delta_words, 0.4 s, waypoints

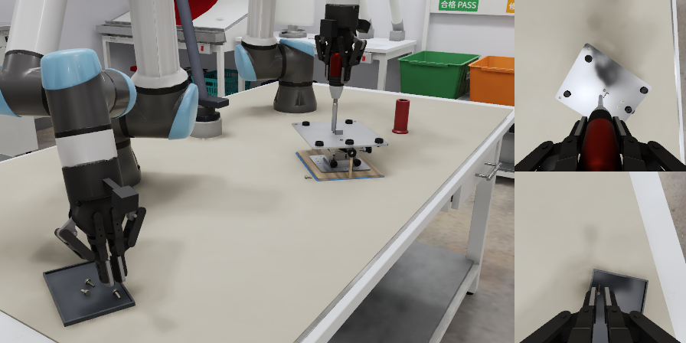R -203 383 660, 16 96 -21, -73 -2 -68, 10. L 187 209 1248, -2 100 1, 68 2 -73, 38. Camera 433, 0 34 94, 100 0 0

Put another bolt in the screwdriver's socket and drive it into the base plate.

R left 27 up 19 away 17 tipaway 6 ccw 20 tipleft 8 open 1 L down 7 tipaway 0 close 10
